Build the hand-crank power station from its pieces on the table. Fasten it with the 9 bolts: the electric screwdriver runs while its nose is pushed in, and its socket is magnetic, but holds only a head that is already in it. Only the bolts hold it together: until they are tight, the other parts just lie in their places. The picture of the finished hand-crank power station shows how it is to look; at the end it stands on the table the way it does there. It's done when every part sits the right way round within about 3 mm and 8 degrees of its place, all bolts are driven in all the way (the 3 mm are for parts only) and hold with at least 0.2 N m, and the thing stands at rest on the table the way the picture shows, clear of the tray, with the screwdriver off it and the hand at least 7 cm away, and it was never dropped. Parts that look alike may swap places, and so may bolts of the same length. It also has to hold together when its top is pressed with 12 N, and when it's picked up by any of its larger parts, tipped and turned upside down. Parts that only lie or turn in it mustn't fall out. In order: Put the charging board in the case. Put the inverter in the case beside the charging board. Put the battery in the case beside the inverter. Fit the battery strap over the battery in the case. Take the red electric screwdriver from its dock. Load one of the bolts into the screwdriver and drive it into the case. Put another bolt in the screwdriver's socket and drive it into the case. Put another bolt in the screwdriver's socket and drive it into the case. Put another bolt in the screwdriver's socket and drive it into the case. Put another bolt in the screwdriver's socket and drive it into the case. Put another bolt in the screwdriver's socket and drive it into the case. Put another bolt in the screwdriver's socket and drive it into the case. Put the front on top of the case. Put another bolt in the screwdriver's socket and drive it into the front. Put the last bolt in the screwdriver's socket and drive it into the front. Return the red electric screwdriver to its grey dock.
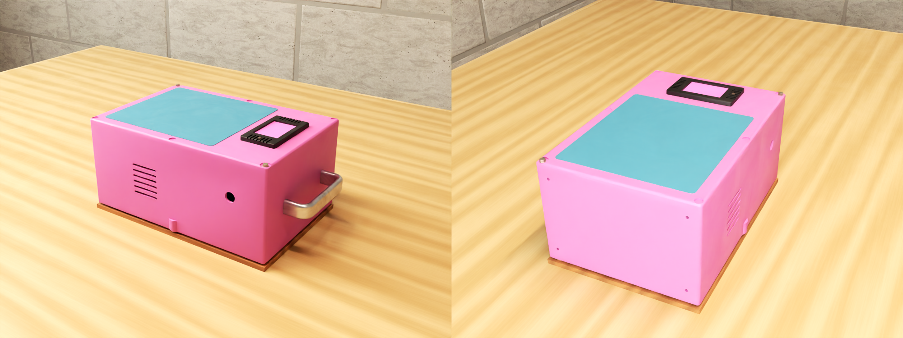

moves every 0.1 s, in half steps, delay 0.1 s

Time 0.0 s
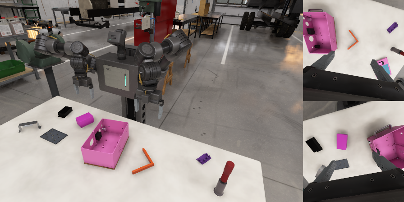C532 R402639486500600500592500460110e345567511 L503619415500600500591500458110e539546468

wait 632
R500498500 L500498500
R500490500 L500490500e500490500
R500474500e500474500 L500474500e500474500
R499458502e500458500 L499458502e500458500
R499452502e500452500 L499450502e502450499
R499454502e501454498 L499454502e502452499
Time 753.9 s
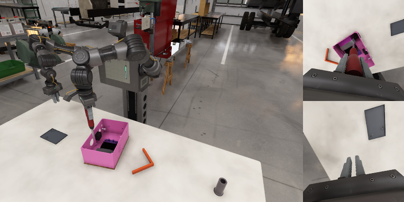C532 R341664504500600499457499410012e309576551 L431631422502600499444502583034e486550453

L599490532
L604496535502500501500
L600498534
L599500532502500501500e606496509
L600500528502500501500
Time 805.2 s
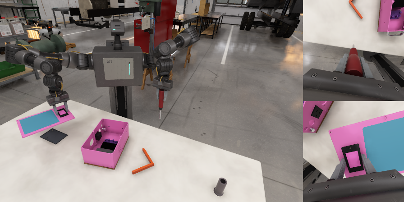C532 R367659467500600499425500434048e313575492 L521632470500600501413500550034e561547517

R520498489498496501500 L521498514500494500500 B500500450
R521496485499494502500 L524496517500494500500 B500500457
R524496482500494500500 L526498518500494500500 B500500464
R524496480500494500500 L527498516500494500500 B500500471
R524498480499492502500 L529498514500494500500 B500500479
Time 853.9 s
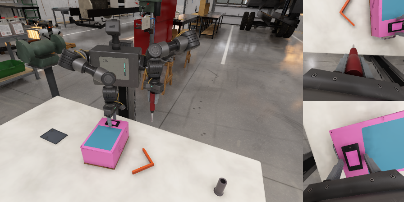C532 R447672461500600499480499402062e394577477 L510632463500600501418500557034e558550500

R500506500
hold
hold
R498502499
R498502499500500500474
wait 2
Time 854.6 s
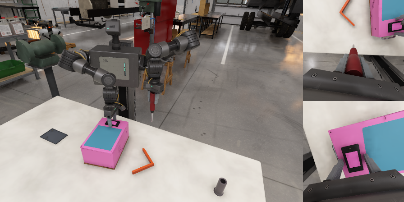C532 R448674461500600499480499402062e394578477 L510632463500600501418500557034e558550500

hold
hold
hold
hold
hold
hold
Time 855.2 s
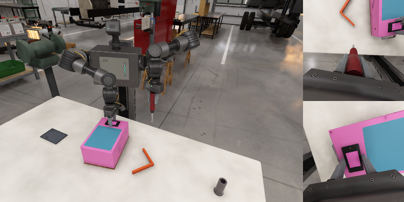C532 R447674462500600499480499402048e393579477 L510632463500600501418500557034e558550500

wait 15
R498500499
R498498499
R498496501
R499492502
R499488502
R502488501
R502490501
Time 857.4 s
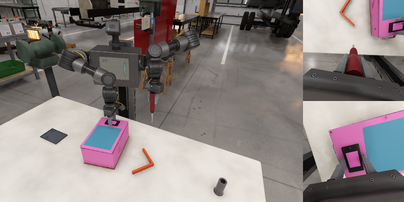C532 R447672462500600499480499402048e393578477 L510632463500600501418500557034e558550500

hold
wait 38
R498500499498500501500
hold
R498502499498498501500
R499504502
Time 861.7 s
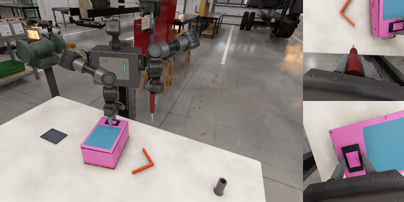C532 R447672462499600499480499402048e394577478 L510633463500600501418500557034e558550500

R499504502
R500502500
R501502498
R500502500
hold
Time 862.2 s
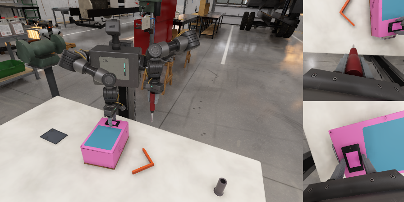C532 R447673461499600498481498402048e394578477 L510633463500600501418500557034e558550500

hold
hold
hold
hold
hold
hold
hold
hold
hold
hold
hold
hold
hold
R500500500
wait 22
R500502500499500502514
R500502500499500502508
hold
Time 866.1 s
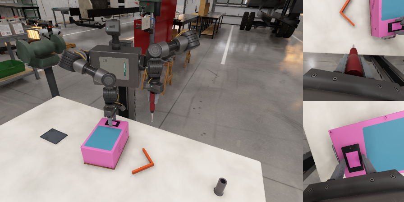C532 R448674461499600499481499402052e394578477 L510632463500600501418500557034e558550500

hold
R499502502
hold
hold
R499502502500500500505
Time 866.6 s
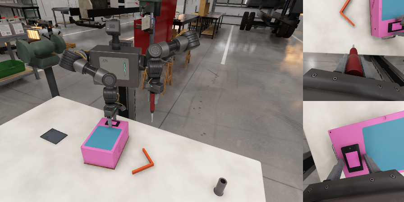C532 R448674462499600499481499402057e394578477 L510632463500600501418500557034e558550500

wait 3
R498500499
hold
R498498499
R498494499
R498490499
R498486499
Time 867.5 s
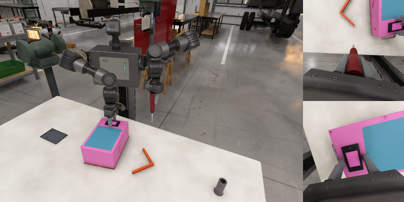C532 R447673461499600499481499402056e394578477 L510632463500600501418500557034e558550500

R498480501
R499474502
R500468500
R501464498
R502468501
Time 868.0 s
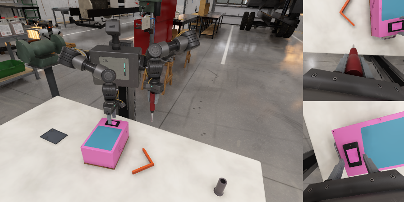C532 R447667461499600499481498402056e393574478 L510632463500600501418500557034e558550500

R501476502
R499488502
hold
hold
hold
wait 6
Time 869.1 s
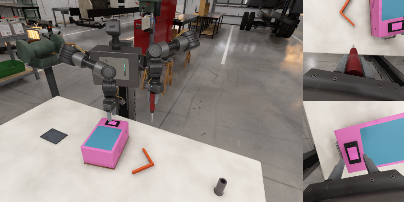C532 R447663461499600499481499402056e393571480 L510632463500600501418500557034e558550500

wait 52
R500498500
R500494500
R498490499
R498488501
R499488502
R499488502
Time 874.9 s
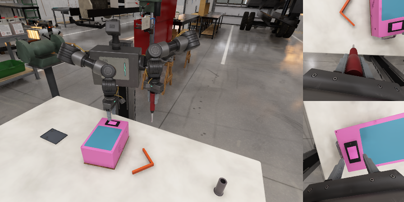C532 R447661461499600499481499402056e393570480 L510632463500600501418500557034e558550500

R499488502
hold
hold
hold
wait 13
R498498501 L498498499 B500500495
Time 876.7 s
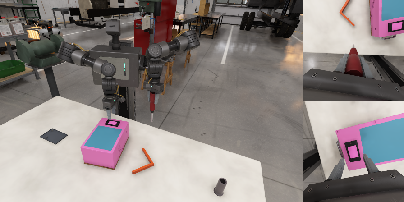C532 R447659461499600499481499402056e393569480 L510632463500600501418500557034e558550500

R485498500500502500500 L487498494500504500500 B500500481
R465500499500508500500 L466496482500508500500 B500500463
R446500500500512500500 L443496474501512498500 B500500452
R445500503501512498500 L442496478501512498500 B500500450
R470500504 L467496491 B500500459
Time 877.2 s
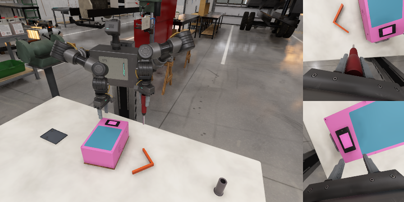C532 R431659462498600499467498405056e378568485 L494633454500600502427499569034e544549486

R508498502500498500500 L509498507499498502500 B500500476
R544498498499490502500 L550498516499490502500
R560498494499488502500 L565500518499488502500
R548500493499490502500 L552500515499490502500
R520500495 L523496508
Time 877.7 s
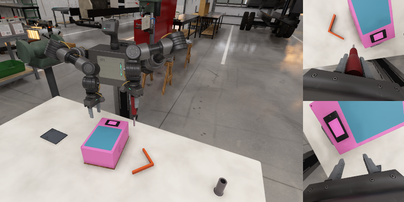C532 R424659463499600499462499407056e373569491 L486633452500600501432499573034e539550479

R502500499 L503494505501498498500
hold
L499498502
R502500501500498500500
hold
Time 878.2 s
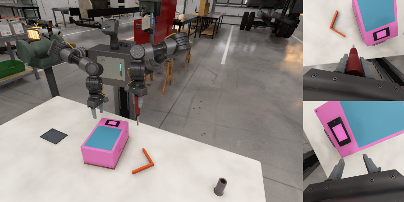C532 R426659462498600499464498407056e376569491 L489632453501600501430500571034e543550480

hold
hold
hold
hold
hold
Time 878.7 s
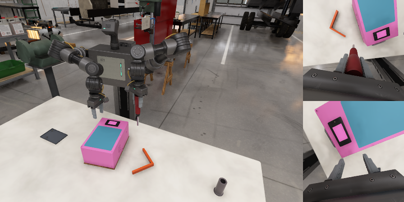C532 R426659462498600499465498406056e376569491 L489632453501600501430499571034e543551480

hold
hold
hold
hold
hold
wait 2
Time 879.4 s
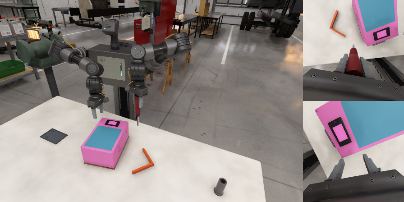C532 R426659462498600499465498406056e376569491 L489632453501600501430499571034e543551480

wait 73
R498500501500500500460
R487506503500504500460
R472514505500508500460
R450524509500514500471
R428530511501520498500
R407536512501526498500
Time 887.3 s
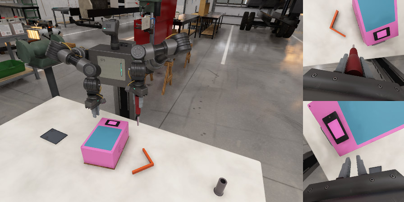C532 R421662463498600499460498409013e371570490 L489633453500600501430499571034e543551480

R397538511500528500500
R397540511500528500500
R399538511500528500500
R401538514500528500500
R401540514500528500500
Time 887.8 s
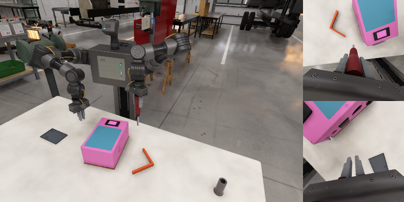C532 R396672466499600499438499421011e346578492 L489632453501600501430499571034e543551480

R403542514500528500500e419526529
R403544514500528500500
R406540511500526500500
R404538509498526499500
R400540509501526498500
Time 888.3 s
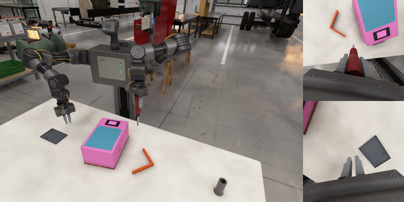C532 R370683469499600499421499439011e325586500 L489632453501600501430499571034e543551480

R395544510501528498500e433528546
R403544512500528500500
R413546513499526502500
R435540511500520500500
R450534507500514500500
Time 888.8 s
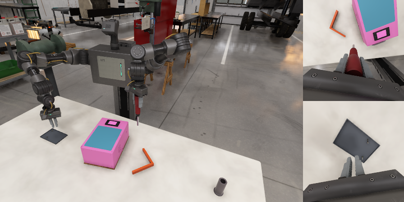C532 R345694472500600500408500460011e309594511 L489632453501600501430499571034e543551480

R470526504500508500500
R485520502
R496512501498502501500
R500506500
R502502501500500500500
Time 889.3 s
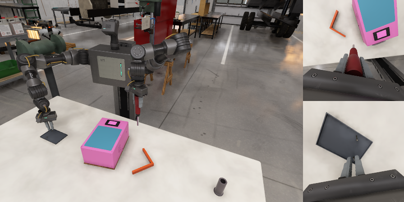C532 R337701473500600500406500467011e306598514 L489632453501600501430499571034e543551480

hold
hold
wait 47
R499502502
R499508502500502500500
R499514502
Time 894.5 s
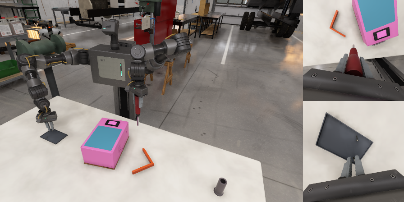C532 R337701473500600500406500467011e306599513 L489632453501600501430499571034e543551480

R500520500500504500500
R501518498
R499512498
R498508499
R498506499
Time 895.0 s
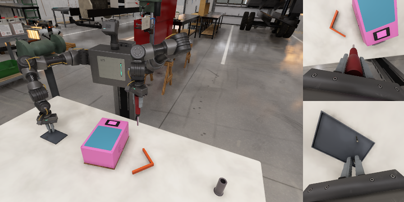C532 R337705473500600500405500469011e306602513 L489632453501600501430499571034e543551480

R500506500
hold
hold
R500502500500502500489
hold
hold
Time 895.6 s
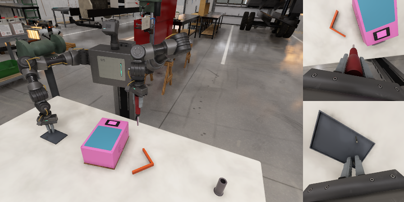C532 R337706473500600500405500470011e306602513 L489632453501600501430499571034e543551480

hold
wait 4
R502500501
R502496501
R502490501
R501482496
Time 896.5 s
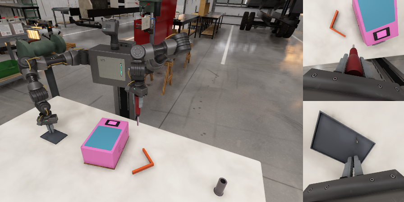C532 R337706473500600500405500470006e306602512 L489633453501600501430499571034e543551480

R502480492
R507486483
R509496475
R506504477
R504510485
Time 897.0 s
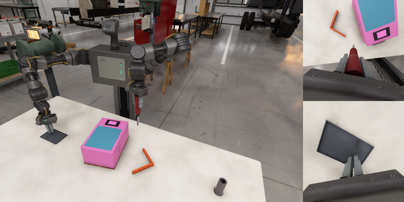C532 R339703469500600500405500470006e308600511 L489632453501600501430499571034e543551480

R502512494
R500512500
R499508502
R499506502
R498504499
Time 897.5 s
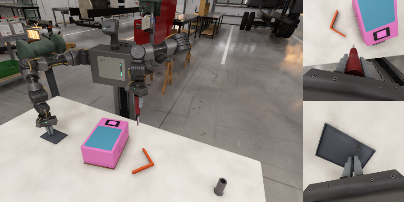C532 R339706467500600500405500470006e310602509 L489632453501600501430499571034e543551480

R498504499500500500514
R500502500500500500504
R499500502
hold
hold
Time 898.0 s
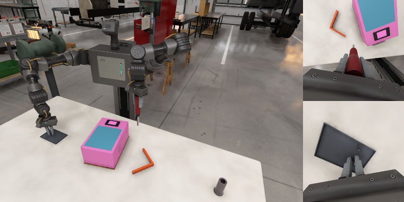C532 R339706467500600500405500470010e310603509 L489632453501600501430499571034e543551480

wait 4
R500496500
R499490502
R500480500e499480502
R500474500 Le500498500
R500476500
R500484500
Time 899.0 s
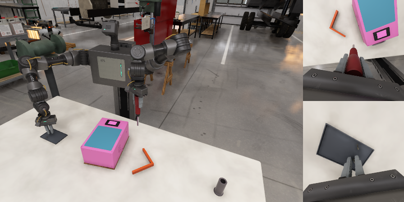C532 R339703467500600500405500470010e310600509 L489633453501600501430499571034e543551481

R499494502
hold
hold
hold
hold
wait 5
